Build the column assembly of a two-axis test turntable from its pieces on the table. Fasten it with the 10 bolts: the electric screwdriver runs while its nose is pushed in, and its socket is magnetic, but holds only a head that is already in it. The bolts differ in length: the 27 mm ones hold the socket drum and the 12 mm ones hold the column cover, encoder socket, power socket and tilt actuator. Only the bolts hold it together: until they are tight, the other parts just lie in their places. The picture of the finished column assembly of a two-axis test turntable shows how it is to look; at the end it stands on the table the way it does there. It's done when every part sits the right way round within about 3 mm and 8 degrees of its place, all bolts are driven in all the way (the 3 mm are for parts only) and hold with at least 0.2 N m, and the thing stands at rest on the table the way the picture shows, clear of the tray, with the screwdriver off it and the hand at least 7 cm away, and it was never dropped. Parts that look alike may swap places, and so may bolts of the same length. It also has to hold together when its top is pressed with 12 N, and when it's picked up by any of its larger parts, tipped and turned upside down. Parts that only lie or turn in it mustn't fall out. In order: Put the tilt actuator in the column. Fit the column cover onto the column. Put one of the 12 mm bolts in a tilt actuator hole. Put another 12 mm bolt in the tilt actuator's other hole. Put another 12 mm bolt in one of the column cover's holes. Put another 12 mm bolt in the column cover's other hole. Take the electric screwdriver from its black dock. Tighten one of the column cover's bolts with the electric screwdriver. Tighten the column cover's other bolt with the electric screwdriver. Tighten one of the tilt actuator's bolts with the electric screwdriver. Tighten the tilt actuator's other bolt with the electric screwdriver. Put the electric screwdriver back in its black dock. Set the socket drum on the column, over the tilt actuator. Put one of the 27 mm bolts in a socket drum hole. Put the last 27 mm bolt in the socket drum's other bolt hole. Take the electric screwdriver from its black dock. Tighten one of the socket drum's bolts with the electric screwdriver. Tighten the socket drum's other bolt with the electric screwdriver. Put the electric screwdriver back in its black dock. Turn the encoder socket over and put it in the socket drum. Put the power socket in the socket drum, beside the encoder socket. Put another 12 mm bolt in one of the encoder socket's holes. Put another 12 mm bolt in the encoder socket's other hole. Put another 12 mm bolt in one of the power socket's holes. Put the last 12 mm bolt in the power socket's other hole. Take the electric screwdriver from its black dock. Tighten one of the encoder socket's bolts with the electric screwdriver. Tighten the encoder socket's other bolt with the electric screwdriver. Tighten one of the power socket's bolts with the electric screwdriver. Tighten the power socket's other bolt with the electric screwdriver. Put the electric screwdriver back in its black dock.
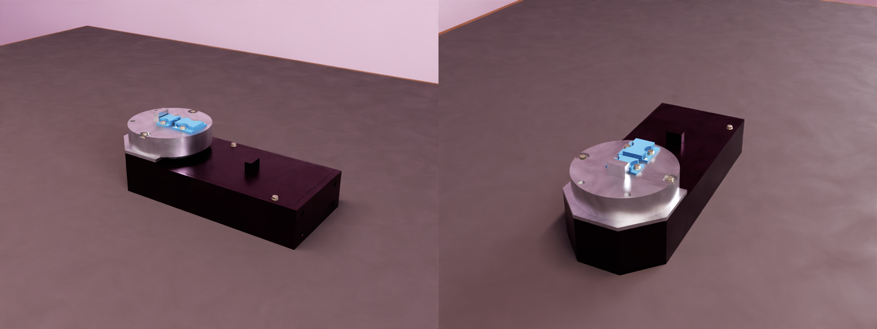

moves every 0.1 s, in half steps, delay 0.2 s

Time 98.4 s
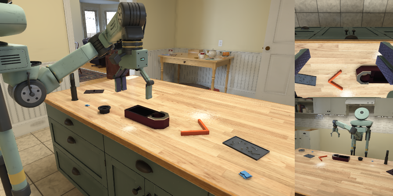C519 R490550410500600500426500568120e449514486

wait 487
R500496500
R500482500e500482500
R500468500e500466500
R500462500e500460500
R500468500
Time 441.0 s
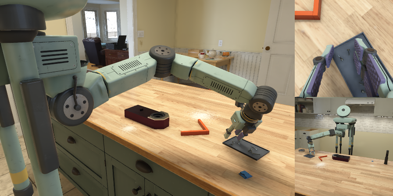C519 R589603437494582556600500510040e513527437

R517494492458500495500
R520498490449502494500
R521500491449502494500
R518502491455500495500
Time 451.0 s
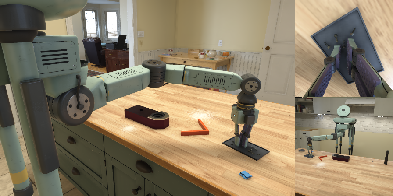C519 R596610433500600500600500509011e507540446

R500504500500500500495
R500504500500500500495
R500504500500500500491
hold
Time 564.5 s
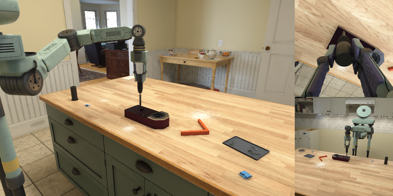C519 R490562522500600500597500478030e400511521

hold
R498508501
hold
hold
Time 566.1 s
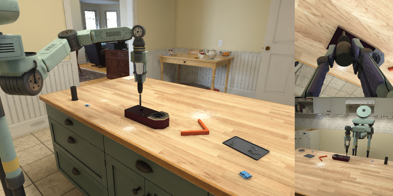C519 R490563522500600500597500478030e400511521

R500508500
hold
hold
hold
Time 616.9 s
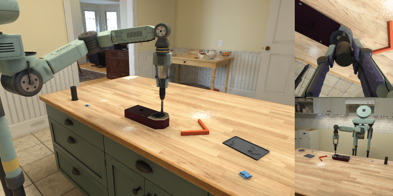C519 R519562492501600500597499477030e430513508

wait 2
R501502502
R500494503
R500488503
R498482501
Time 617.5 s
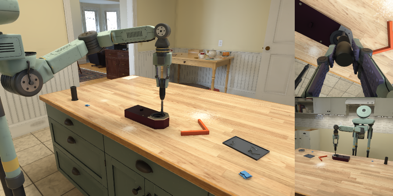C519 R519561492501600500597499477030e430513508

R488470507
R474468515
R455468527
R442464536e445488528
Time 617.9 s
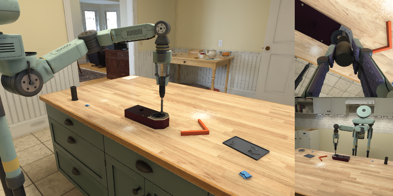C519 R518558493501600500597499477030e429511508

R428458544
R422456549
R417456553
R417456556
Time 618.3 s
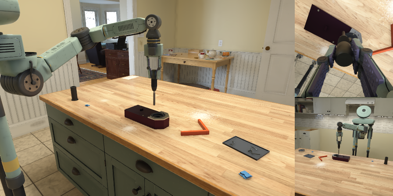C519 R507551500501600500597499477030e418508513

R417458556
R415460554
R414464555
R411470558
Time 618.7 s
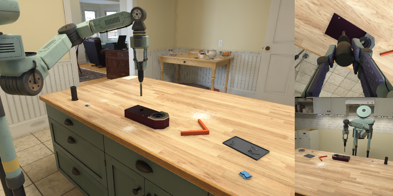C519 R487541513501600500597499478030e397504518

R414478555
R412484554
R411490555
R411496555
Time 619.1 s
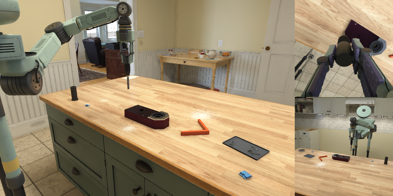C519 R471536523501600500597499477030e384503520

R409498556e428518503
R408498557
R412496557
R411496558
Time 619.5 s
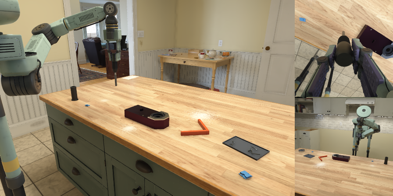C519 R452535534501600500597499477030e368505520

R412498557
R411500558
R411502558
R414504555e451498477
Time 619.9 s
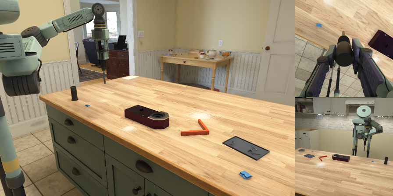C519 R431534548501600500597499477030e351509518

R411508555e452492474
R408512555
R412516557
R413522558
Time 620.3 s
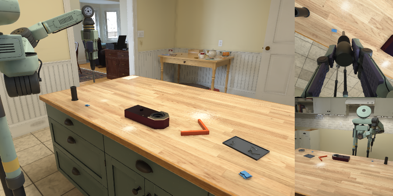C519 R412536560501600500597499477030e340510514

R413522558
R412522557e476510489
R414520552e479492483
R416518551
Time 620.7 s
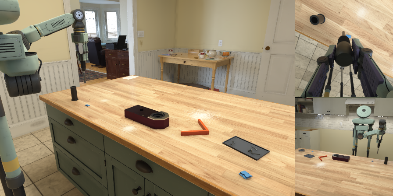C519 R394541572501600500597499477030e334513512

R426514545
R443514537
R461510525
R474506515
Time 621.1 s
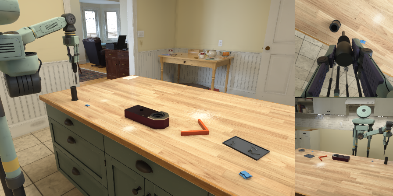C519 R378544581501600500597499478030e332513510

R486502508
R492500506
hold
R498498501
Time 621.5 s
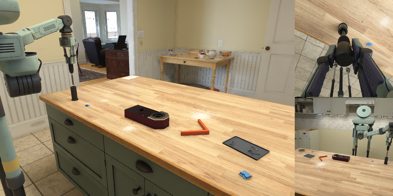C519 R372546585501600500597499477030e331515510

hold
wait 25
R500502500
R502508499
R502512499
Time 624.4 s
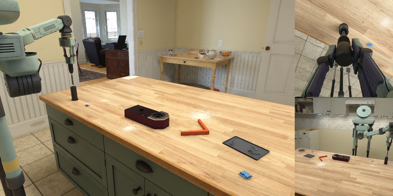C519 R371546586501600500597499477030e331515510

R502514499
R502524499
R500540497
R499552498
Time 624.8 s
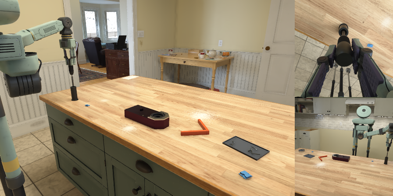C519 R372549586501600500597499477030e330516510

R499558498
R499554498
R500548497
R500540497
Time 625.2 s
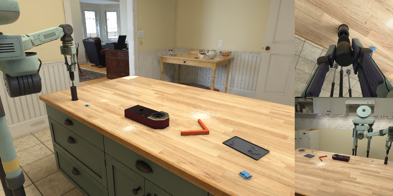C519 R372560585501600500597499477030e327521510

R500530500
R500522503
R500516500
R500512500
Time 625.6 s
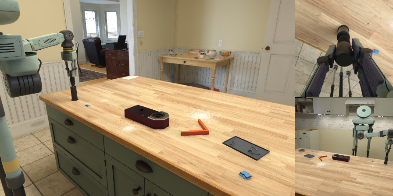C519 R372569585501600500597499478030e325526510

R500508500
R500508500
R500508500
hold
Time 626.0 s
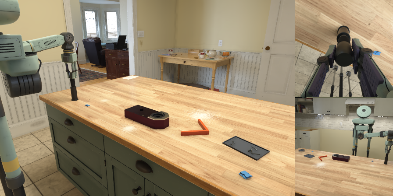C519 R372571585501600500597499478030e325527510

R500500500
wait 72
R500500500500500500516
hold
hold
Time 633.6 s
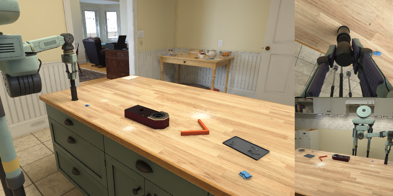C519 R372572585501600500597499478030e324527510

hold
hold
hold
R500496500
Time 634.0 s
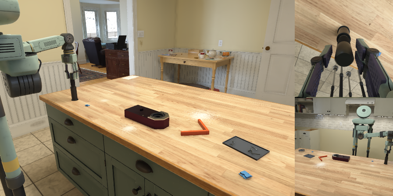C519 R372572585501600500597499477046e324527510

R500482500
R500464500
R502446499
R507438492500500500476
R529448472500504500500
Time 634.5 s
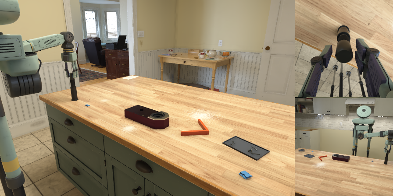C519 R372567585501600500597499477046e326524510

R553464451498508501500
R572484436498512501500
R581496428500512500500
R581502428500512500500
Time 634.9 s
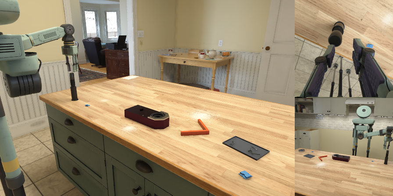C519 R377558580500600500597500475031e326520509

R585502428499512498500
R584500429499512498500
R584500429499512498500
R584502426499514498500
